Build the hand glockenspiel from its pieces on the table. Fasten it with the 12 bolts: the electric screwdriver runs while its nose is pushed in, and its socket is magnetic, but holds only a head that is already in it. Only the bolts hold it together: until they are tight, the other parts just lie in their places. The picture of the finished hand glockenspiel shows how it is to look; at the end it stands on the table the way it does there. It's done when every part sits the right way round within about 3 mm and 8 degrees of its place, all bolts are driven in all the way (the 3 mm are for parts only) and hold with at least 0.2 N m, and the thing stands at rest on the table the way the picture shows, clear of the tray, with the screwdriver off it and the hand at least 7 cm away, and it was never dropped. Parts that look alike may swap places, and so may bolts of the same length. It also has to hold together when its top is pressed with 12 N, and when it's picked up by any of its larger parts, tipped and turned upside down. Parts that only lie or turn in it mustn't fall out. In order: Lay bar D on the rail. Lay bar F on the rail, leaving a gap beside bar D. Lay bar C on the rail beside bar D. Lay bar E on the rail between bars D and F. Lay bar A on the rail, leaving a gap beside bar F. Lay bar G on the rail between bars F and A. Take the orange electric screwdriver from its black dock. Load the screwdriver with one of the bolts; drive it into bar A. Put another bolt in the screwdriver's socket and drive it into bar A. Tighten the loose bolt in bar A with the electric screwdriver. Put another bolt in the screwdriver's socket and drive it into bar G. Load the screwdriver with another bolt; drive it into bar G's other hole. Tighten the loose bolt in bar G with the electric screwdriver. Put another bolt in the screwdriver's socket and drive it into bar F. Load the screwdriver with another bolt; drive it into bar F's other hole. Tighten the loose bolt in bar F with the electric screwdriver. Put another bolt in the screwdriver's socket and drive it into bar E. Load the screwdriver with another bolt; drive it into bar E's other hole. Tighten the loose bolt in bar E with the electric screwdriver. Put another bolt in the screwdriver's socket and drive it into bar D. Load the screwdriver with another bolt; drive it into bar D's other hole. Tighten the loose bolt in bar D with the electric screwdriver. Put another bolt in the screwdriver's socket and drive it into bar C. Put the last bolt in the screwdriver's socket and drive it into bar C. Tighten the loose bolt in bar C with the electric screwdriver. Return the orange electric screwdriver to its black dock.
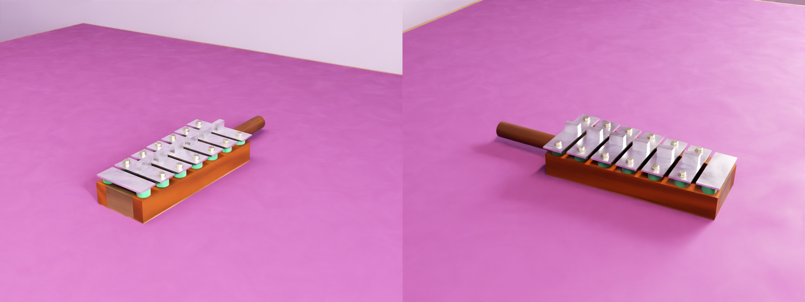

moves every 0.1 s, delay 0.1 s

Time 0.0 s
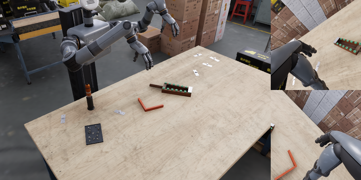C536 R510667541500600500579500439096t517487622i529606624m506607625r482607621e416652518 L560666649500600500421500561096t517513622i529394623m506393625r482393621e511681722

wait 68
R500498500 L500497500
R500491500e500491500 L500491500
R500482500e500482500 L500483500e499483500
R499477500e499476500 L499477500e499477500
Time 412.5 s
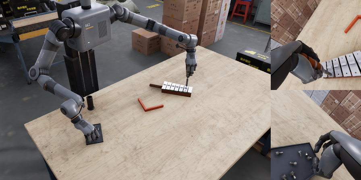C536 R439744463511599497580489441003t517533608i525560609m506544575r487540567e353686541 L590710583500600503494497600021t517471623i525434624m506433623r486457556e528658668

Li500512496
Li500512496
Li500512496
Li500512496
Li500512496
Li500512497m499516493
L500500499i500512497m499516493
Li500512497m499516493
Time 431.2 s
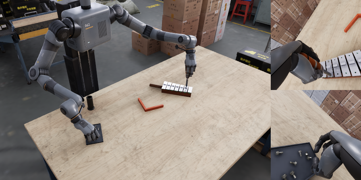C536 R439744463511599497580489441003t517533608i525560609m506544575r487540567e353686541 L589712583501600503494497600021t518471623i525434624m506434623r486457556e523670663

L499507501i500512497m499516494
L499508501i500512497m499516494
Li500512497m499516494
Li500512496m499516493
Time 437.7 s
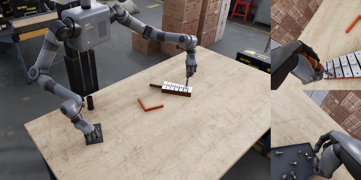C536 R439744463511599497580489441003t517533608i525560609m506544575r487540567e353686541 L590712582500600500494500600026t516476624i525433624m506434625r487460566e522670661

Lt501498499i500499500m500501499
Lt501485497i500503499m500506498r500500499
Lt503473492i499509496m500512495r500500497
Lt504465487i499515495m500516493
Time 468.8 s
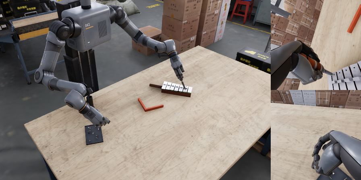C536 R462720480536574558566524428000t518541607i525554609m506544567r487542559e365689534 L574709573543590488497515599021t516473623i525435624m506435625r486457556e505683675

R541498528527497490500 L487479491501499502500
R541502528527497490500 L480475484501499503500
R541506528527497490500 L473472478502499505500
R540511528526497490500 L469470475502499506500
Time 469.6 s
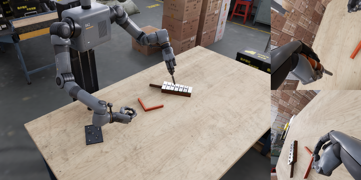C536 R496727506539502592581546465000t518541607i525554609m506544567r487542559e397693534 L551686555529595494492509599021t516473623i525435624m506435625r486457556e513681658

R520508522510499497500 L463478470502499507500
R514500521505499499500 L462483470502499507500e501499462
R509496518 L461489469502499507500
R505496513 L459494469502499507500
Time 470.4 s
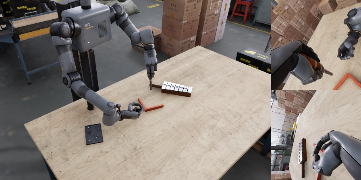C536 R504727517537491592583548471000t518541607i525554609m506544567r487542559e401695539 L516681528507600500487500599021t516473623i525435624m506435625r486457556e510680628

L469510475501499506500
L476511481500499504500
L487512490
L496511497500500501500
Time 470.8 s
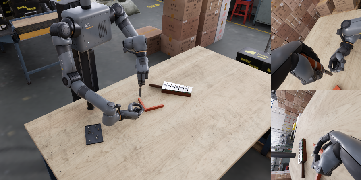C536 R504727517538491592583547471000t518541607i525554609m506544567r487542559e401695538 L506687519501600502486498599021t516473623i525435624m506435625r486457556e506680621

L499506500
hold
hold
hold
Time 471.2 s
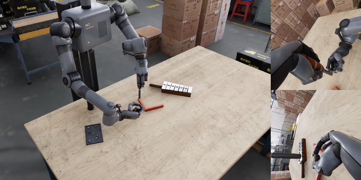C536 R504727517537491592583548471000t518541607i525554609m506544567r487542559e401695538 L505688519500600502486498599021t516473623i525435624m506435625r486457556e506681622

hold
hold
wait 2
Le515491505
Le528481509
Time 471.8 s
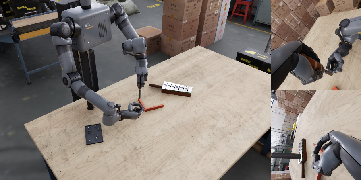C536 R504727517537491592583547471000t518541607i525554609m506544567r487542559e401695538 L505688519500600502486498599021t516473623i525435624m506435625r486457556e508680622

Le531476509
Le529474508
Le526472507
Le517480505
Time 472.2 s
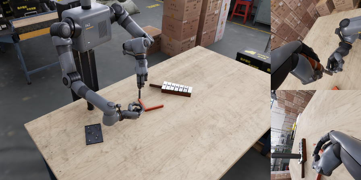C536 R504727517537491592583548471000t518541607i525554609m506544567r487542559e401695539 L505688519501600502486498599021t516473623i525435624m506435625r486457556e521668626

hold
hold
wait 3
Lt505468488
hold
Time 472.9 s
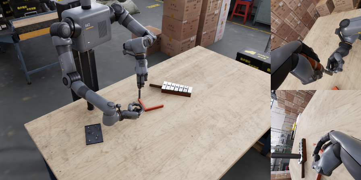C536 R504727517537491592583548471000t518541607i525554609m506544567r487542559e401695538 L505688519501600502486498599021t516473623i525435624m506435625r486457556e522667626

hold
Lt504468488
hold
L500499500
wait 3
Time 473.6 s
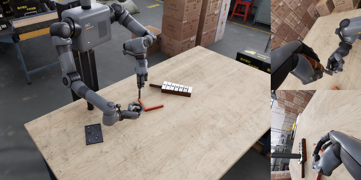C536 R504727517537491592583548471000t518541607i525554609m506544567r487542559e401695538 L506688519501600502486498599021t517473623i525435624m506435625r486457556e522667626

hold
Lt503468488
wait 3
Li499515495
Li499515495
Li499515495
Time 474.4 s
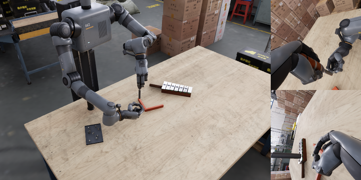C536 R504727517537491592583548471000t518541607i525554609m506544567r487542559e401695538 L506688519501600502486498599021t516473623i525435624m506435625r486457556e522667626

hold
Li499515495
Li499515495
Li499515495
Li499515495
L499502498i499515495
L497506495500500499500i499515495
L496508494i499515495
L496509493i499515495
L498509495i499515495
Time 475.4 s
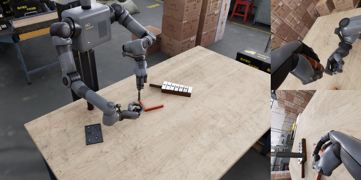C536 R504727517537491592583548471000t518541607i525554609m506544567r487542559e401695538 L505691517501600502486498599021t516473623i525435624m506435625r486457556e521667624

L499508498500500499500i499515495
L500506500i499515495
L499503500i499515495
L500501500i499515495
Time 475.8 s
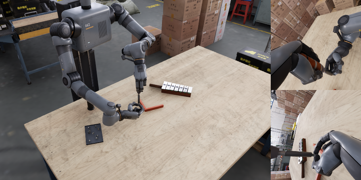C536 R504727517537491592583548471000t518541607i525554609m506544567r487542559e401695539 L504695516502600502486498599021t516473623i525435624m506435625r486457556e520668624

L501501499i499515495
L501500501i499515495
Li499515495
L499500503i499515495
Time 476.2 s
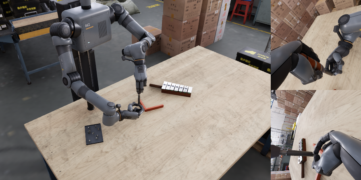C536 R504727517537491592583548471000t518541607i525554608m506544567r487542559e401695538 L504695516502600502486498599021t516473623i525435624m506435625r486457556e520668624

L498499503i499515495
L498499501i499515495
L498500499i499515495m500516493
L499500497i499515495
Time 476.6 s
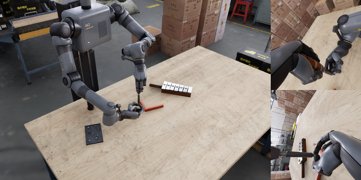C536 R504727517537491592583547471000t518541607i525554609m506544567r487542559e401695539 L504695516502600502486498599021t516473623i525435624m506435625r486457556e520669625

L500499497i499515495
L501499499i499515495
L502499500i499515495
L502499501i499515495
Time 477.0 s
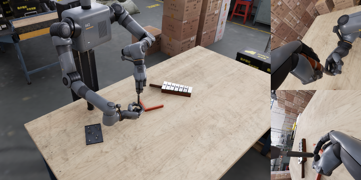C536 R504727517538491592583548471000t517541607i525554609m506544567r487542559e401695538 L504695515502600503486498599021t516473623i525435624m506435625r486457556e520668624

L501499502500500500500i499515495
L499500502500506500500i499515495
L499500501500514500500i499515495
L499499500500522500500i499515495
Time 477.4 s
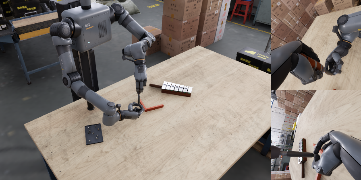C536 R504727517537491592583548471000t518541607i525554609m506544567r487542559e401695539 L504695516502600503493498600021t516473623i525435624m506435625r486457556e521667625

L500499501500528500500i499515495
L500499501500531500500i499515495
L500499500500532500500i499515495
L500498500500531500500i499515495
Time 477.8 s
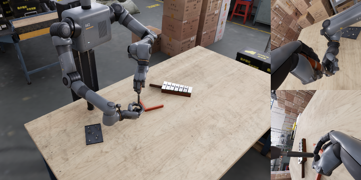C536 R504727517537491592583547471000t518541607i525554609m506544567r487542559e401695539 L504696516503600502535497594021t516473623i525435624m506435625r486457556e524662624

L500499500500527500500i499515495
L500499500500509500500i499515495
L500499500500486500500i499515495
Ri500497499 L500499501500472500500i499515495
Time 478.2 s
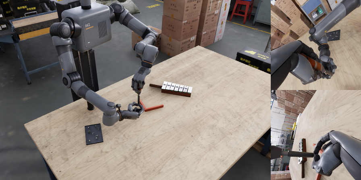C536 R504727517538491592583548471000t518541607i525554609m506544567r487542559e401695539 L504696516503600501556497583021t516473623i525435624m506435625r486457556e524661622

L499500501500466500500i499515495
L499500500500464500500i499515495
Rt501503498i500496498 L499500499500463500500i499515495
L499500499500465499500i499515495
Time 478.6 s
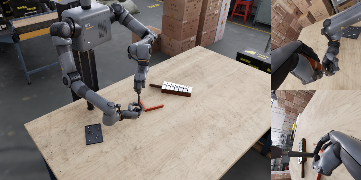C536 R504727517537491592583548471000t518541607i525554609m506544567r487542559e401695538 L504696516502600503508497600021t516473623i525435624m506435625r486457556e522666625

L499500500500467499500i499515495
L499500501500474499500i499515495
L499500501500483499500i499515495
L500500500500496500500i499515495
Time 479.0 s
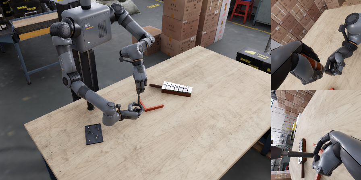C536 R504727517537491592583548471000t517540607i525553609m506544567r487542559e401695538 L504696516501600503464498593021t516473623i525435624m506435625r486457556e518670622

L501501500500508500500i499515495
L501500501500514500500i499515495
L500499502500514500500i499515495
L500499502500512500500i499515495
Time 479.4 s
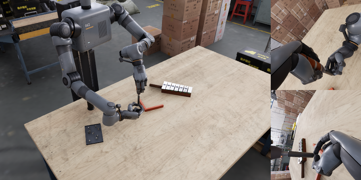C536 R504727517537491592583548471000t517540607i524553609m506544567r487542559e401695538 L504696516501600503475497597021t516473623i525435624m506435625r486457556e520669624

L498500501500509500500i499515495
L498500500i499515495
L499499499500501500500i499515495
Li499515495
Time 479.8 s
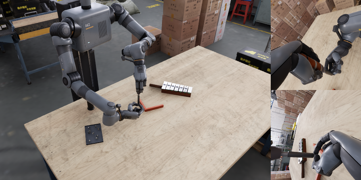C536 R504727517537491592583548471000t517540607i524553609m506544567r487542559e401695539 L504696516502600503485498599021t516473623i525435624m506435625r486457556e520668625

L501500499i499515495
L501500500i499515495
L500499501i499515495
Li499515495
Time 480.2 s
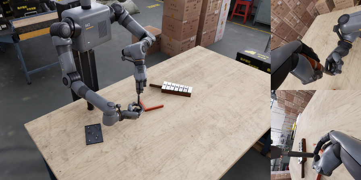C536 R504727517537491592583548471000t517540607i524553609m506544567r487542559e401695538 L504696516501600503485498599021t516473623i525435624m506435625r486457556e520668624

Li499515495
Li499515495
Rt502504498 Li499515495
Li499515495
Li499515495
Lt504469488i499515495e462538493
Li499515495
Li499515495
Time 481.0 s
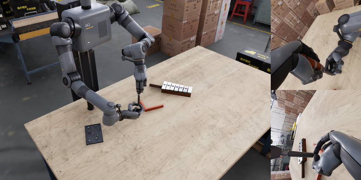C536 R504727517537492592583548471000t518540607i524553609m506544567r487542559e401695538 L504696516501600502485498599021t516473623i525435624m506435625r486457556e511677623

Li499515495
Li499515495
Li499515495
Li499515495
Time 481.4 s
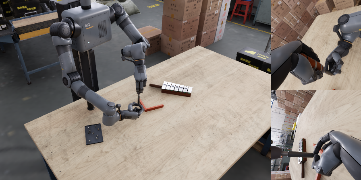C536 R504727517537491592583548471000t518540607i524553609m506544567r487542559e401695538 L504696516501600503485498599021t516473623i525435624m506435625r486457556e511677623

Li499515495
Li499515495
Li499515495
Li499515495
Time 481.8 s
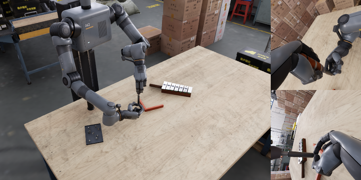C536 R504727517537491592583548471000t518540607i524553609m506544567r487542559e401695538 L504696516501600503485498599021t516473623i525435624m506435625r486457556e511677623

Li499515495
Li499515495
Li499515495
Li499515495
R500500501 Li499515495
R500501501m500501499 Li499515495
R500503500t501503499i500498499 Li499515495
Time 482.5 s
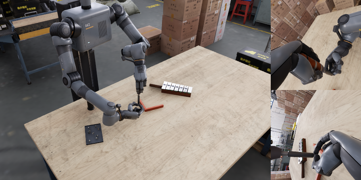C536 R504727517537491592583547471000t518540607i524553609m506544566r487542559e401695539 L504696516501600503485498599021t516473623i525435624m506435625r486457556e511677623

R500505500 Li499515495
R499506499m500500501r500500501 Lt503469488i499515495
R498506498 Li499515495
R498505497m500499502 Li499515495
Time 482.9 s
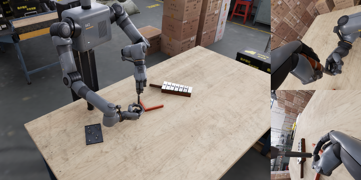C536 R504729516537491592583548471000t518542607i524552608m506545566r487542559e402695538 L504696516502600503485498599021t516473623i525435624m506435625r486457556e511677623

R497503495t500501499i500498499r500500501 Li499515495
R497502495 Li499515495
R501499502m500500501 Li499515495
Rr500500501 Li499515495
